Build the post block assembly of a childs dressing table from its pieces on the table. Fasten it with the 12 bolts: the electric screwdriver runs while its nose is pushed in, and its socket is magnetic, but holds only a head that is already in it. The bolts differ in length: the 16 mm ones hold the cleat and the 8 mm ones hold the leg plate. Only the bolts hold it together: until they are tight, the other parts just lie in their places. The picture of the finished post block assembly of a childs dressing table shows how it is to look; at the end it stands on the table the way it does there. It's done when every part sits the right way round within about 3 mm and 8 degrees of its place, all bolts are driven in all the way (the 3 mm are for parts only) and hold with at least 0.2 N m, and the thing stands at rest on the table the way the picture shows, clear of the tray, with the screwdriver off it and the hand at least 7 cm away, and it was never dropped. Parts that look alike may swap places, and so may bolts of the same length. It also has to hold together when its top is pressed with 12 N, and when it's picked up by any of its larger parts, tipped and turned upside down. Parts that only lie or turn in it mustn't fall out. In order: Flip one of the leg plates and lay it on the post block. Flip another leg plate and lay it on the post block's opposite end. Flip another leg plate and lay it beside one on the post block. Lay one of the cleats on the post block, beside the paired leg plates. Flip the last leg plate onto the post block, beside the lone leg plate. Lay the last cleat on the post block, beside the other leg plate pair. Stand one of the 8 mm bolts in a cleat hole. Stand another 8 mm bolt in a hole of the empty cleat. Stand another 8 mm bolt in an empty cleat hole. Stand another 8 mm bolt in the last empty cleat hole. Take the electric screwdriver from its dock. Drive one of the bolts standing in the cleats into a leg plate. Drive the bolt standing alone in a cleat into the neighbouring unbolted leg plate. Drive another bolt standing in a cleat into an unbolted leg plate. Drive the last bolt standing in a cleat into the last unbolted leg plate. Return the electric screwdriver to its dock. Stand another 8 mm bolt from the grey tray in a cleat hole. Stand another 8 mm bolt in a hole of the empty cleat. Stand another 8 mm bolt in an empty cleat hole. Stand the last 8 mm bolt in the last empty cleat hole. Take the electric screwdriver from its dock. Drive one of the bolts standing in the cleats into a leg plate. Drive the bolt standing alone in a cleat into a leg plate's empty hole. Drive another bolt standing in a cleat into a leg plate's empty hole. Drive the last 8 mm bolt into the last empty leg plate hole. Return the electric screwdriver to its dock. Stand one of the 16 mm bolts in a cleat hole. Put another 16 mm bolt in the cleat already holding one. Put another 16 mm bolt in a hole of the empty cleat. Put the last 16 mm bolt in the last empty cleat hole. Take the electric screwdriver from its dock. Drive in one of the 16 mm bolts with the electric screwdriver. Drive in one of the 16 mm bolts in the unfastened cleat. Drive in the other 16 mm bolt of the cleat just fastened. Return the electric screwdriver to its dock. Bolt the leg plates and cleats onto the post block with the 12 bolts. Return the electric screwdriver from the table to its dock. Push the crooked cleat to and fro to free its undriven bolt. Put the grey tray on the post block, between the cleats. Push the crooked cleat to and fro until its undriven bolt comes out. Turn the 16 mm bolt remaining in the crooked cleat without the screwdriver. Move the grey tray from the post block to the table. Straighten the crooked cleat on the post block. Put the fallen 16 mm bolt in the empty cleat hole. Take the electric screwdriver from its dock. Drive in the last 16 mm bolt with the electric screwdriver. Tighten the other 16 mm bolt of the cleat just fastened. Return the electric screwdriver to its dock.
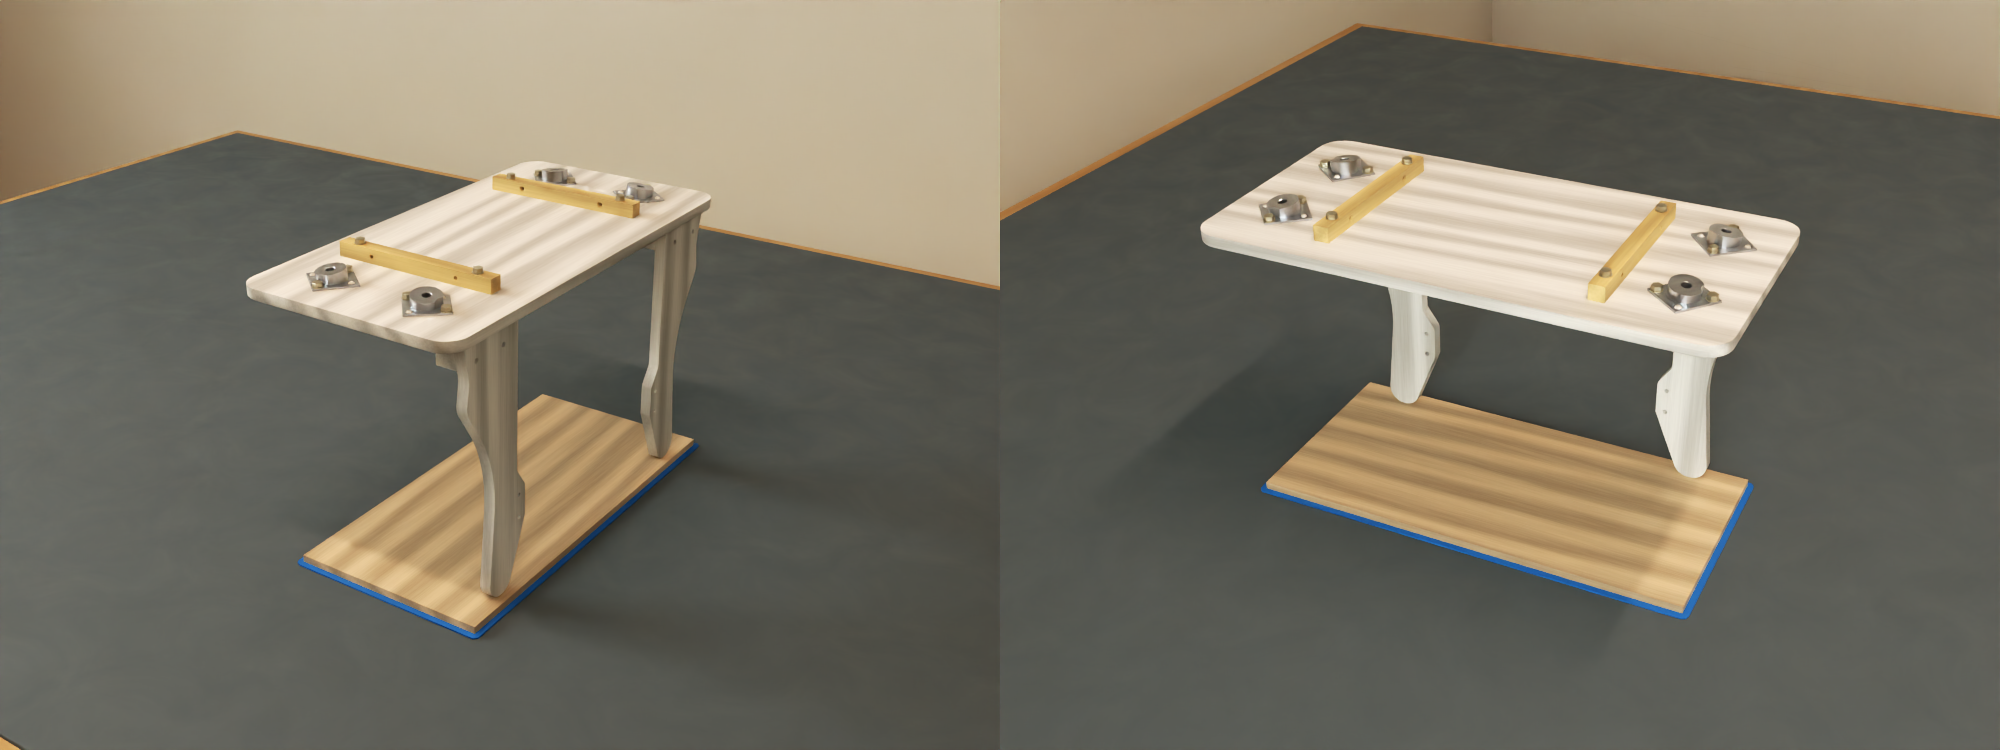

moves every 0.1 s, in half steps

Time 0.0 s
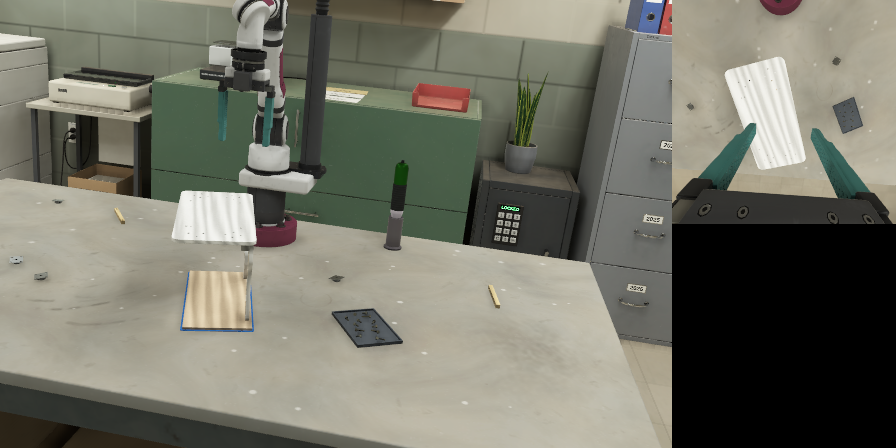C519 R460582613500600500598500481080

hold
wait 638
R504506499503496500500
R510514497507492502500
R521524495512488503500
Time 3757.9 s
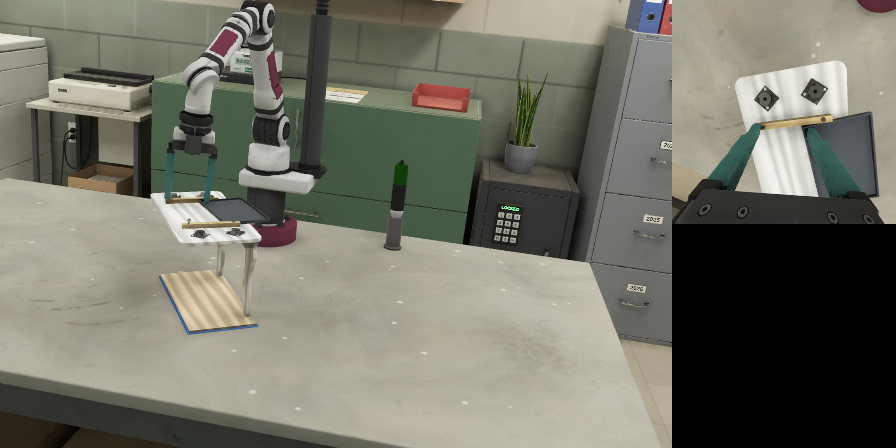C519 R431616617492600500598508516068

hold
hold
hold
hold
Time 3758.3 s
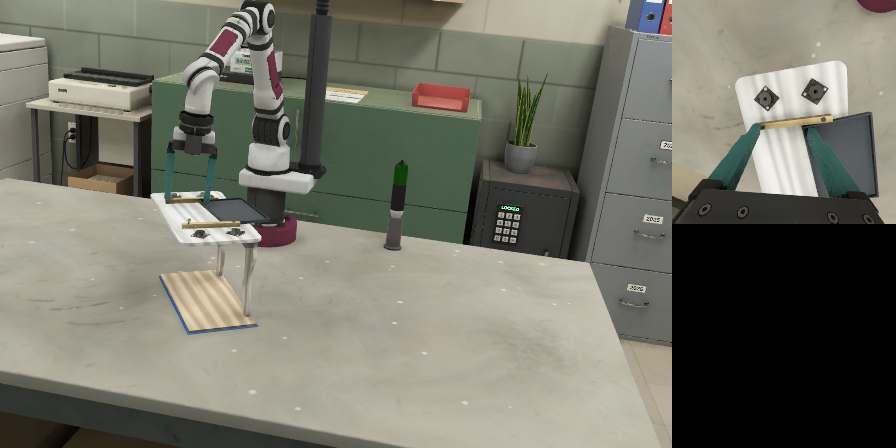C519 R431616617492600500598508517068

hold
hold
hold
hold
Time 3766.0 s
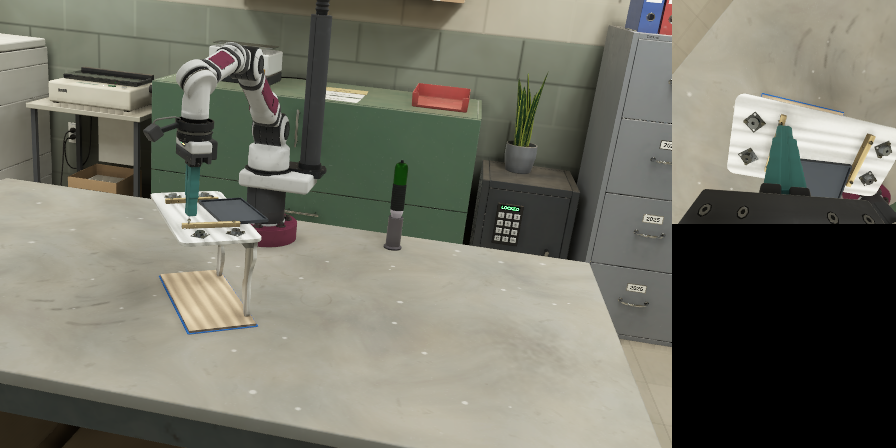C519 R440612580498600502445497583000

R508502467
R502508489
R500516497
R500518500
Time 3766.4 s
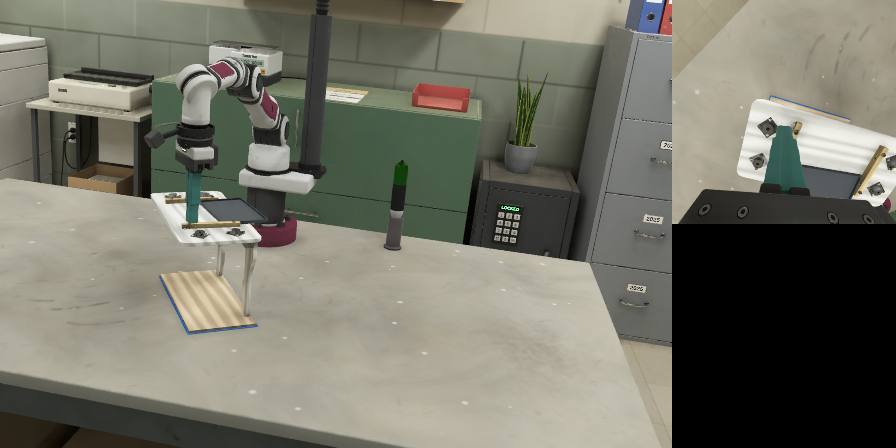C519 R442614576499600501442498581000

R500514500
R502512499
R502510499
hold
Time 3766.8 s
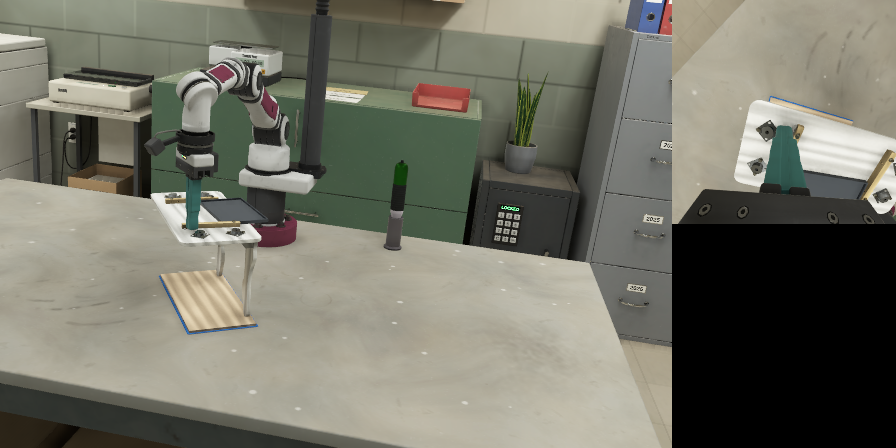C519 R442616575499600501442498581000

R500502500
hold
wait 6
R500500500500500500528
hold
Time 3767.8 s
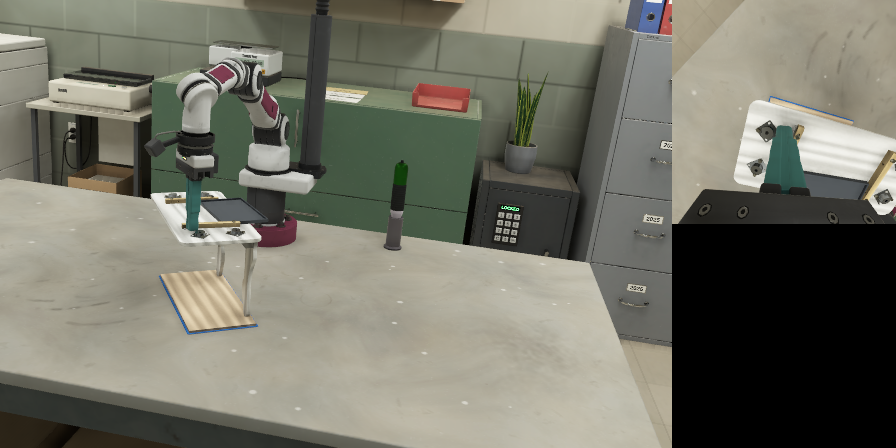C519 R442617575499600501442499582000

R501500502
hold
hold
hold
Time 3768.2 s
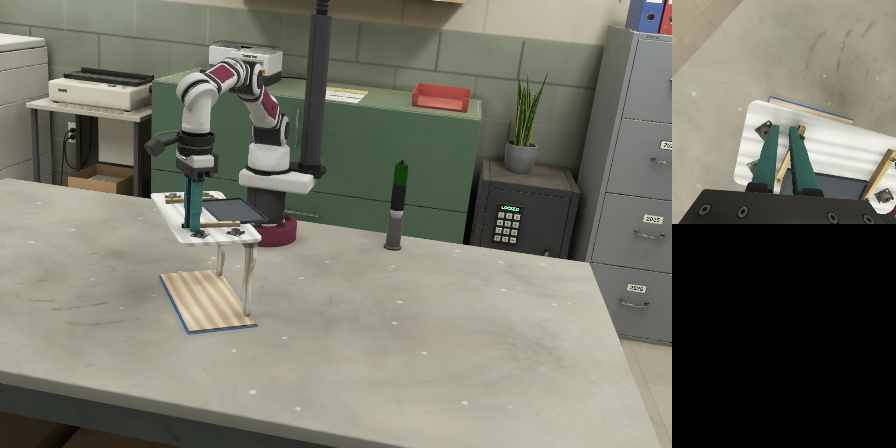C519 R442617576498600501443498582014

hold
hold
hold
hold
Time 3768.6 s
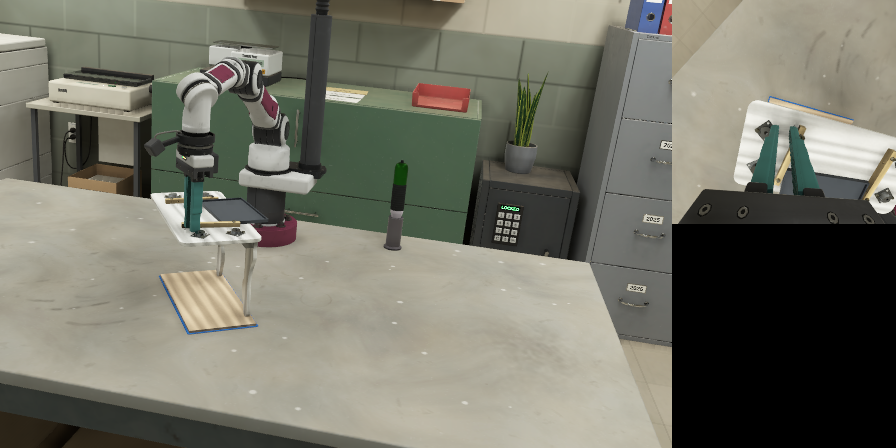C519 R442617576498600501443498582014

hold
hold
hold
hold
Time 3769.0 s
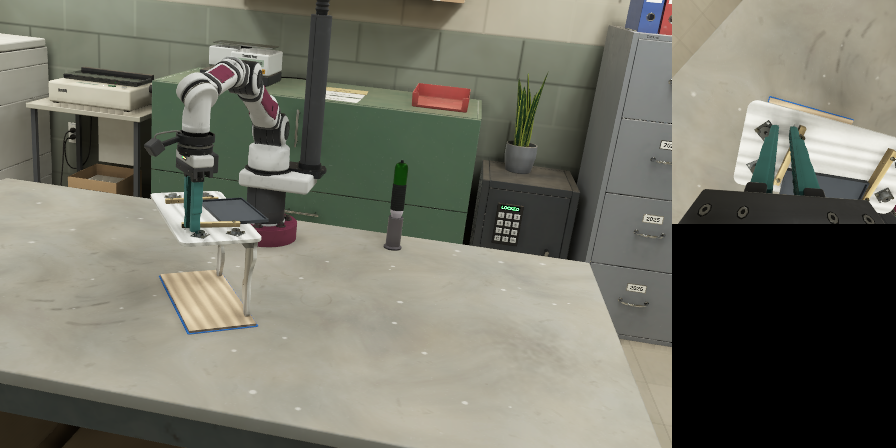C519 R442617576498600501444498583015

hold
hold
hold
hold
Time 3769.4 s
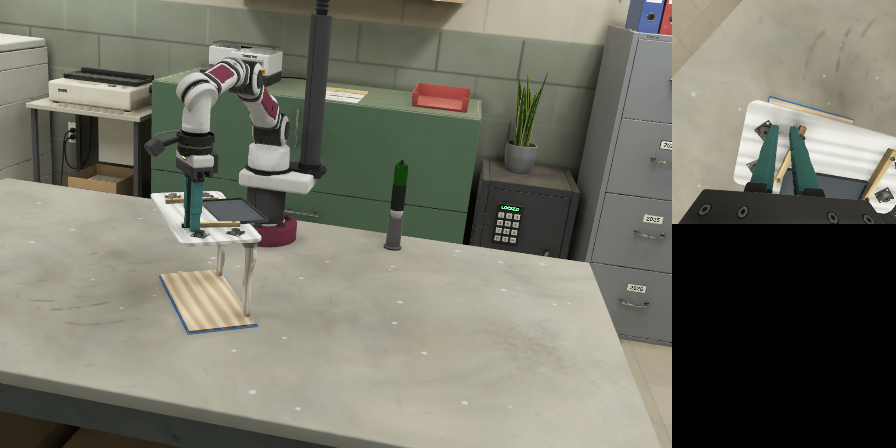C519 R442617576498600501444498583015

hold
hold
hold
hold
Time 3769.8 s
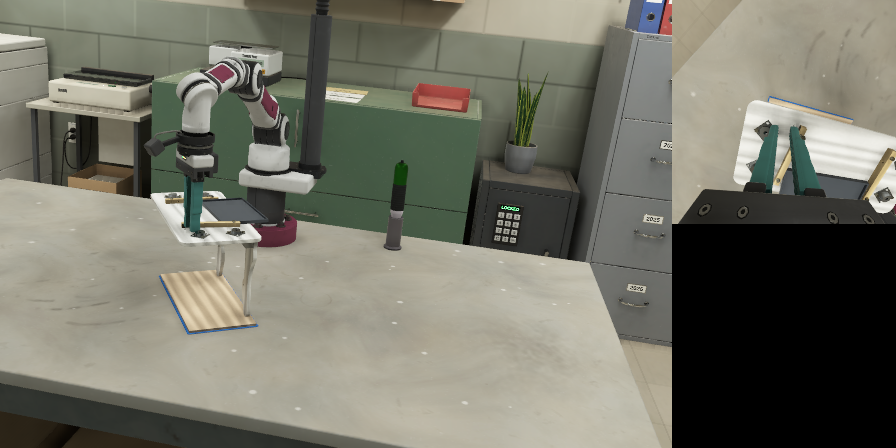C519 R442617576498600501444498583016

hold
hold
hold
hold
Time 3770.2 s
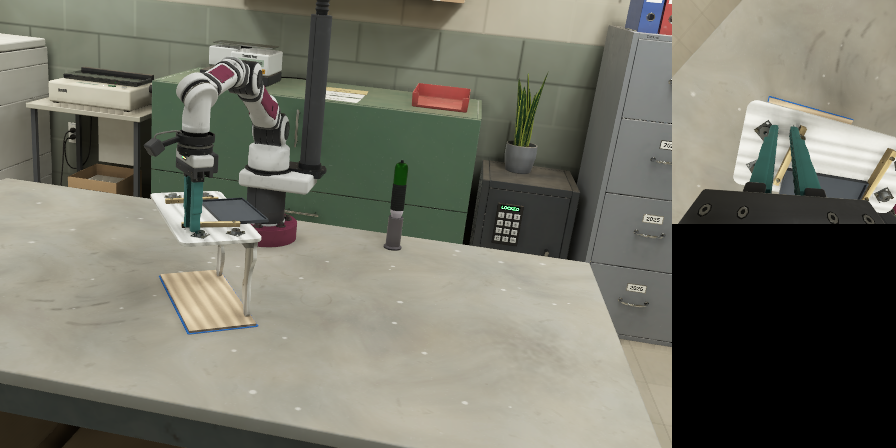C519 R442617576498600501444498583016

hold
hold
hold
hold
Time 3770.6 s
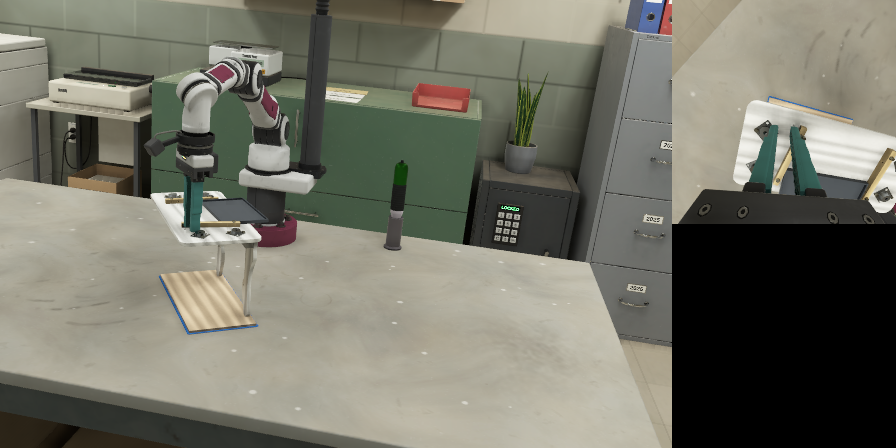C519 R442617576498600501444498583017

hold
R503500498499496498500
hold
hold
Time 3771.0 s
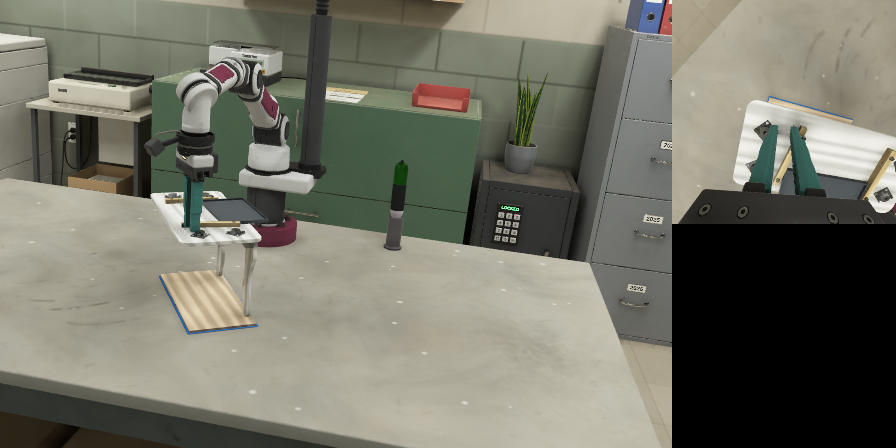C519 R442617576498600501444498583017

hold
hold
hold
hold
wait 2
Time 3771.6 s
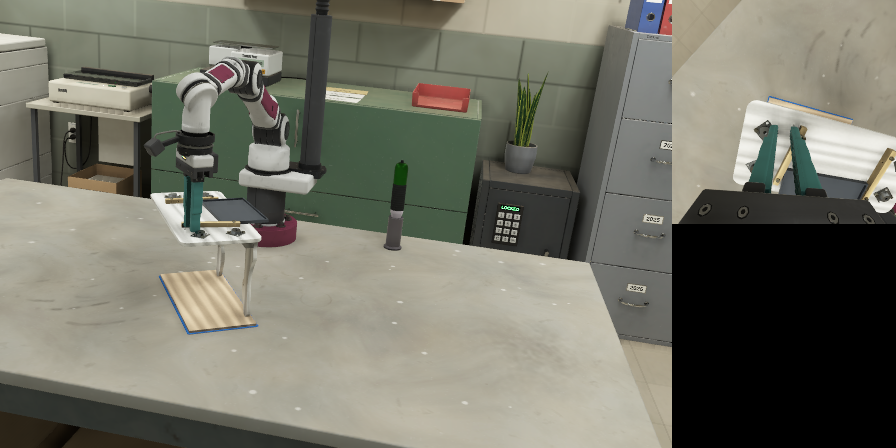C519 R442617576498600501443498582017

hold
hold
hold
hold
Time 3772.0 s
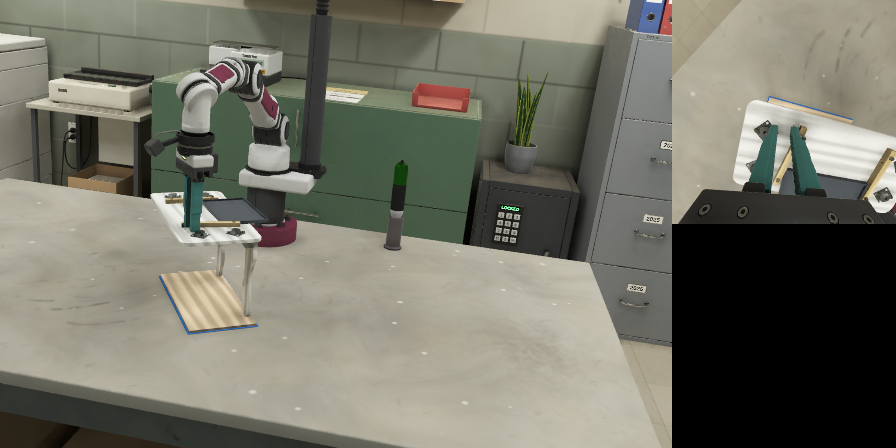C519 R442617576498600501443498582017

hold
hold
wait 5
R502500499
R500502500
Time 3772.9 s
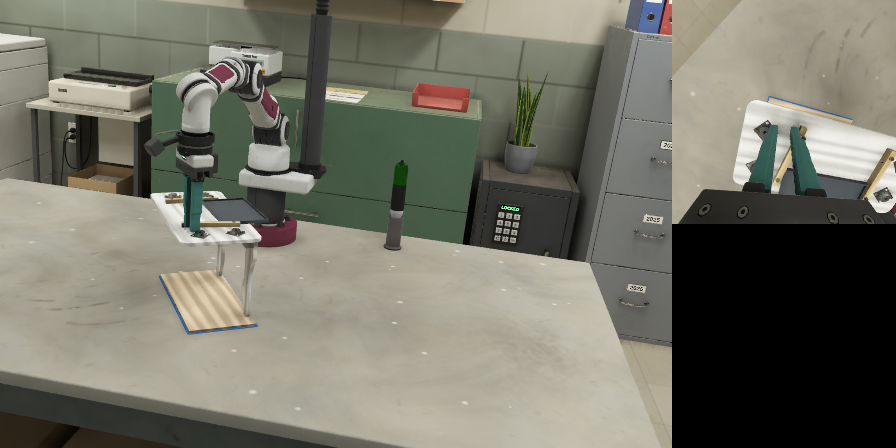C519 R442617576498600501443498582017

hold
R498502501
hold
hold
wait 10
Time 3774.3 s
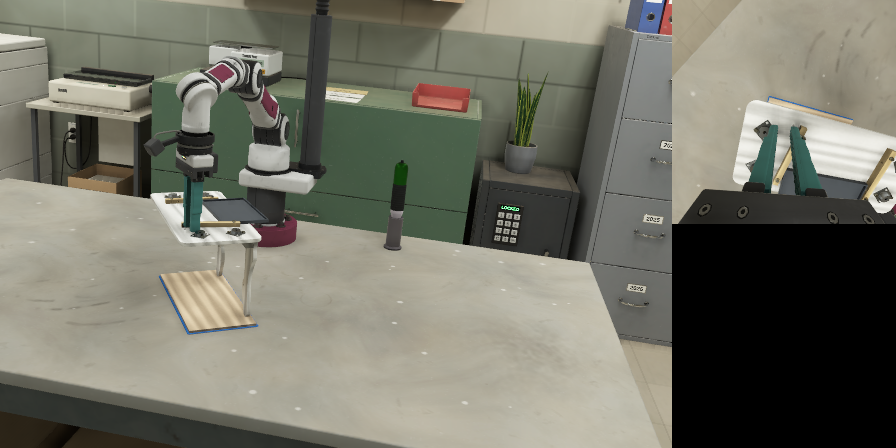C519 R442617576499600501443498582017

hold
hold
hold
hold
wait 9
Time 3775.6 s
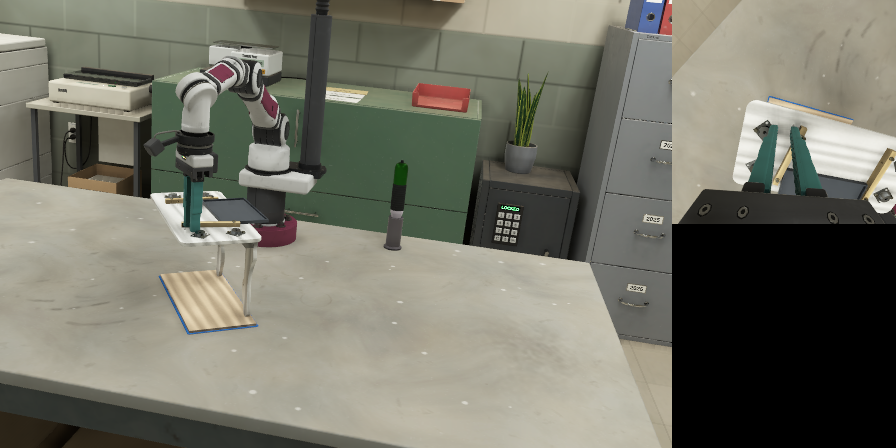C519 R442617576499600501443499582018

hold
hold
hold
hold
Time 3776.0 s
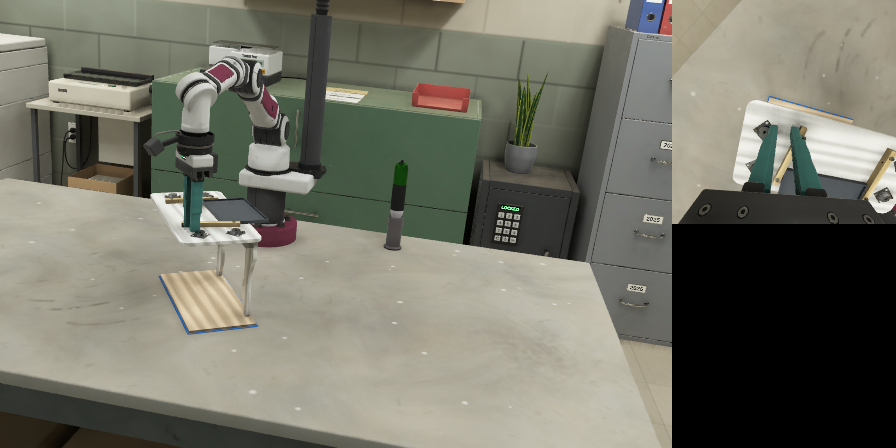C519 R442617576499600501443499582018

hold
hold
hold
hold
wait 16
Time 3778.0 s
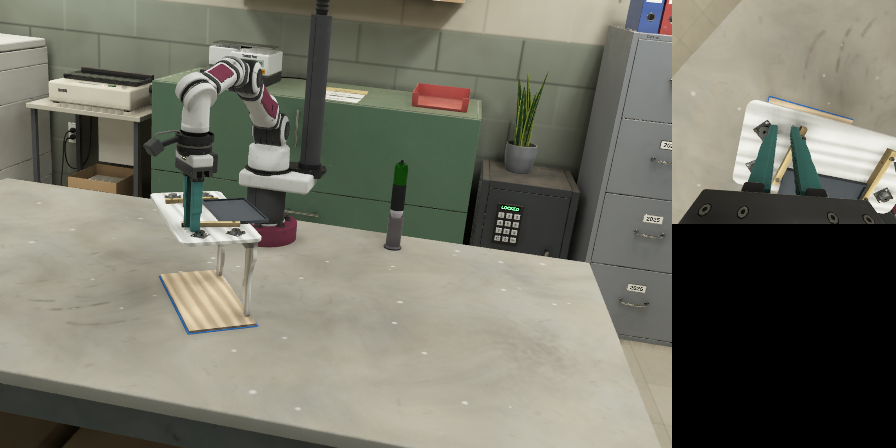C519 R442617576499600501443499582018

hold
hold
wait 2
R498502501500496500491
hold
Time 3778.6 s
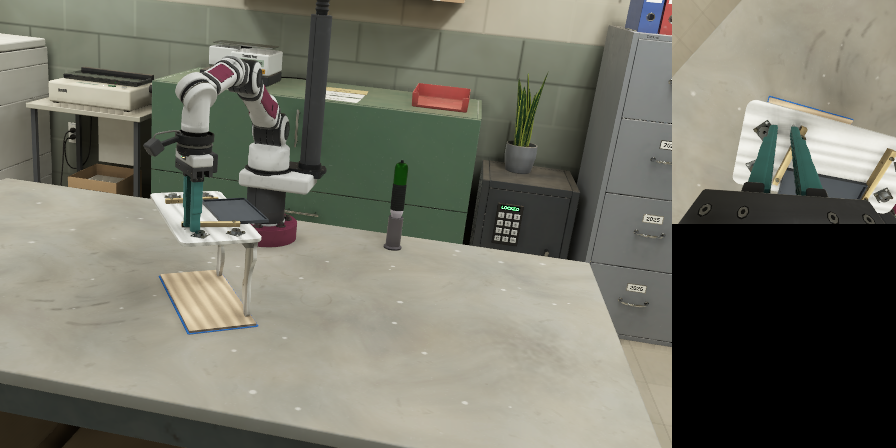C519 R441617576499600501443499582017

hold
hold
hold
R499496498
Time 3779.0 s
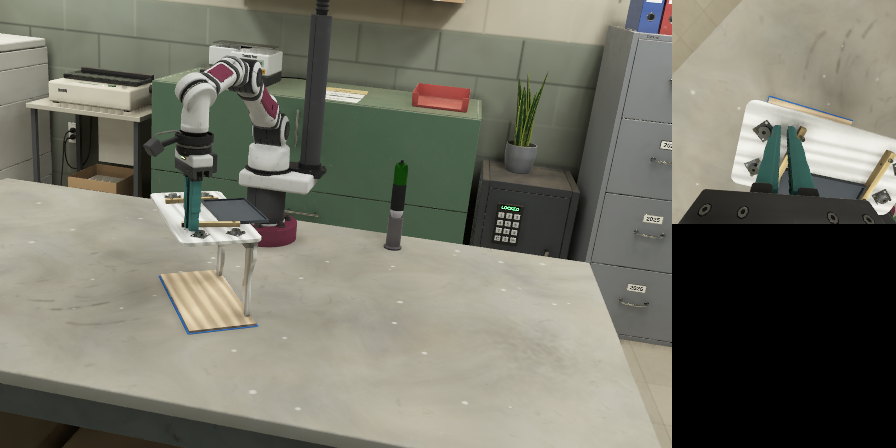C519 R441617576499600501442499582008

R500486497
R502478499
R501478502
R498484501500512500500
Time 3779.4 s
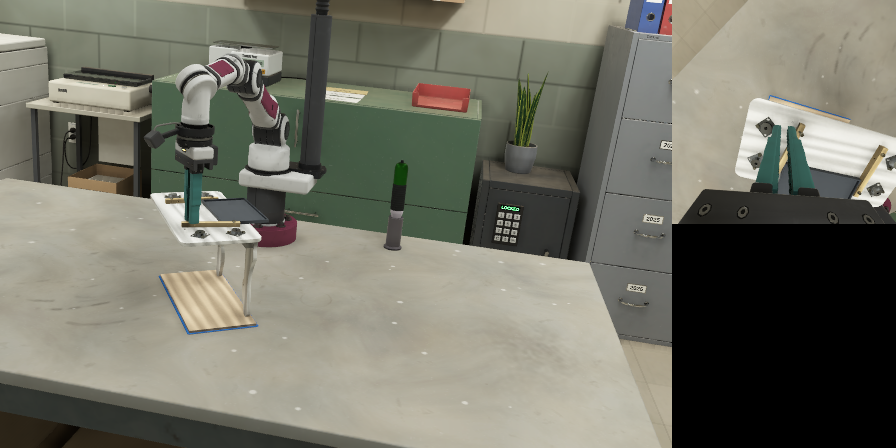C519 R441613576499600501442499581008

R500492500500532500500
R505498496500532500500
R512500493500516500540
R512500493500504500540
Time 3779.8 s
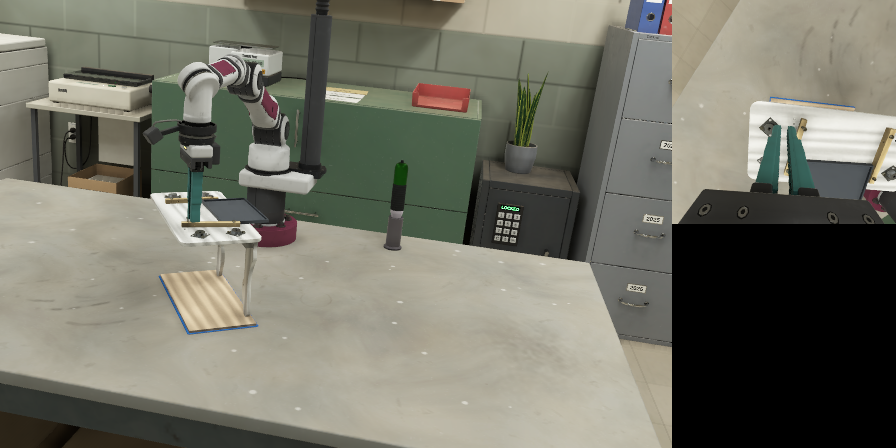C519 R443612575499600501457499590008

R506500495500500500540
R502500499500500500540
R500500500500500500540
R500500500500500500540
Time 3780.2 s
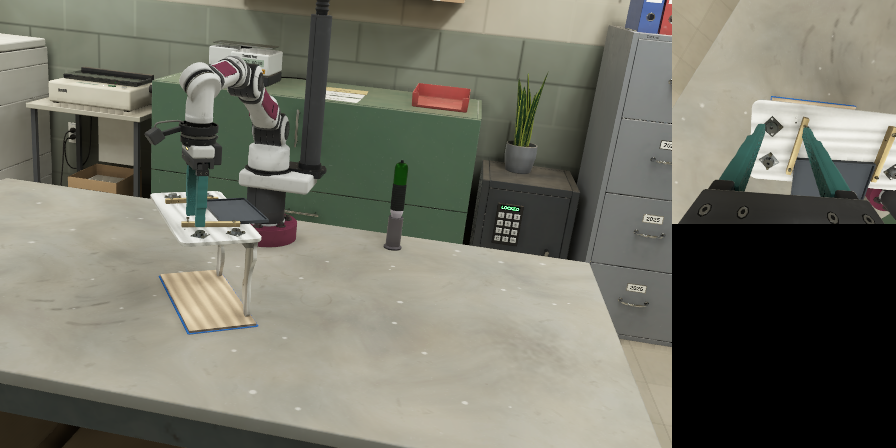C519 R443612575499600501457499590061

hold
hold
hold
R500506500
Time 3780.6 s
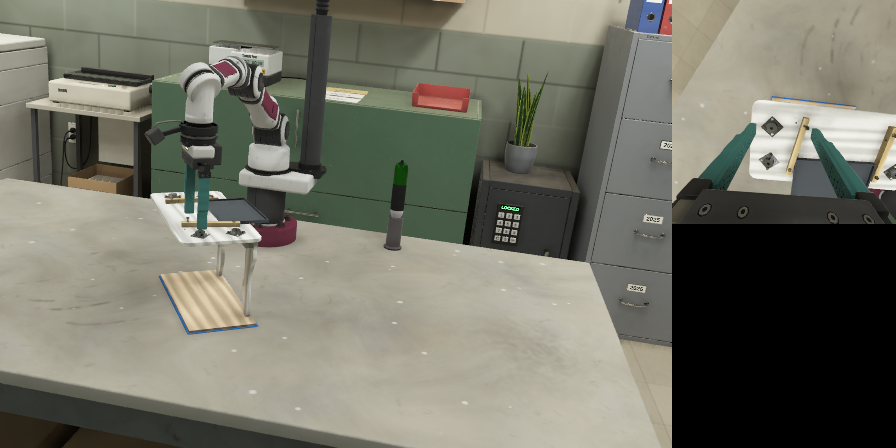C519 R443612575499600501457499590080

R497514500
R497520500
R500520500
R500516500
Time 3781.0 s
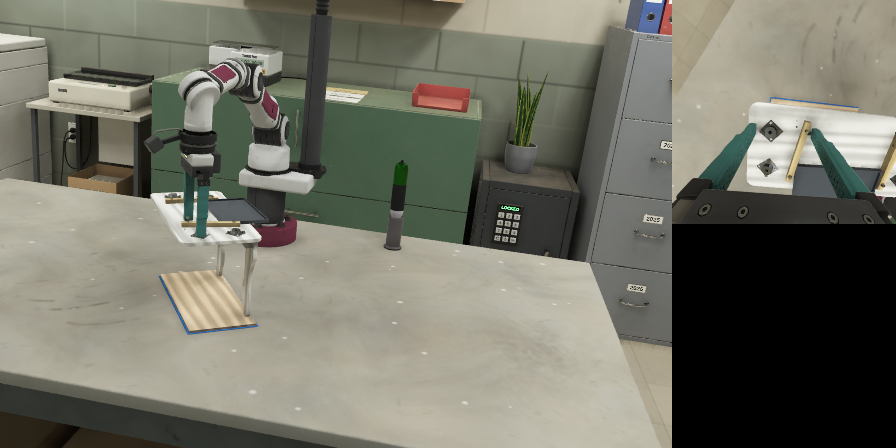C519 R443616575499600501457499590080

R500510500
R500506500
hold
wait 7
R500500500500500500492
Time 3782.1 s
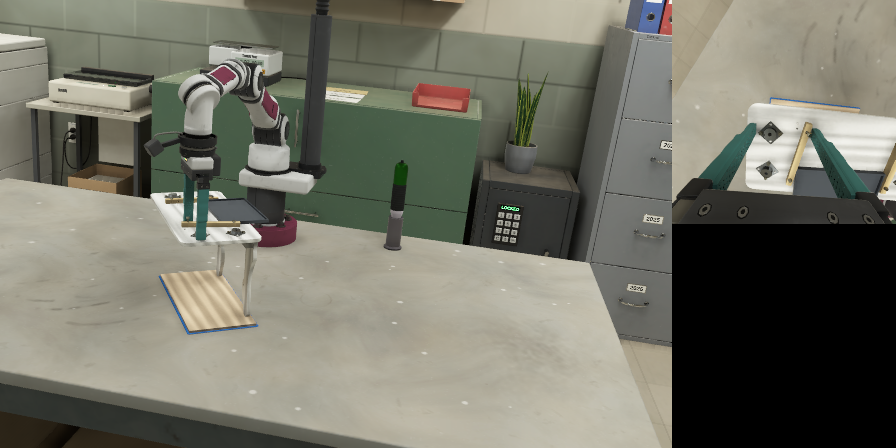C519 R443618575499600501457499590080

hold
hold
hold
R502500499500500500481
